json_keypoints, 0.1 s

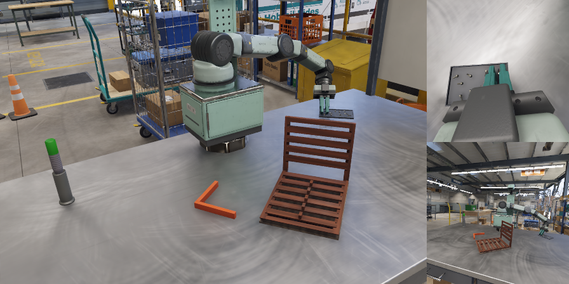R 21 512 21, 58 -46 -67, -62 -79 0, 11. Camera 1164 -625 656, -80 40 -44, 47 88 -6
{"arm": {"points": [-49.5, 566.9, 101.8, 30.3, 524.2, 21.5, 10.9, 499.5, 21.4]}}

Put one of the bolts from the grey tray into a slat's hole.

{"arm": {"points": [-48.6, 565.6, 102.0, 31.1, 523.1, 21.5, 11.7, 498.4, 21.4]}}
